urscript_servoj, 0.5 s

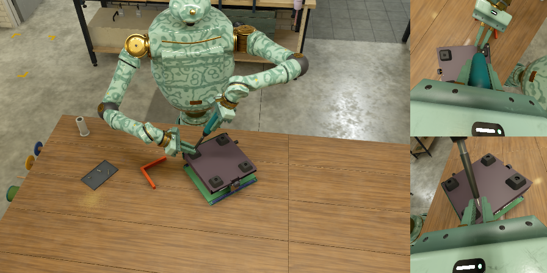R joints 48 34 -47 101 -111 76 -69, 472 -37 174, 1 82 -58, 100 0 0, 15. L joints 105 37 -88 104 132 -81 9, 471 51 314, 0 -48 -88, -99 -15 8, 31. Torso joints 318. Base. Camera 1527 -39 1385, -68 4 -73, 9 100 -3
servoj([0.8315, 0.5900, -0.8199, 1.7644, -1.9433, 1.3264, -1.2056]) # right
rq_move(221) # right
servoj([1.8328, 0.6379, -1.5407, 1.8111, 2.2960, -1.4192, 0.1500]) # left
rq_move(183) # left
set_torso([0.318])
set_base([0.000, 0.000, 0.0000])

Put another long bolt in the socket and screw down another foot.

servoj([0.8289, 0.7224, -0.7766, 1.8049, -1.8731, 1.3830, -1.2528]) # right
rq_move(212) # right
servoj([1.8717, 0.6722, -1.5614, 1.8437, 2.3206, -1.4330, 0.1302]) # left
rq_move(205) # left
set_torso([0.317])
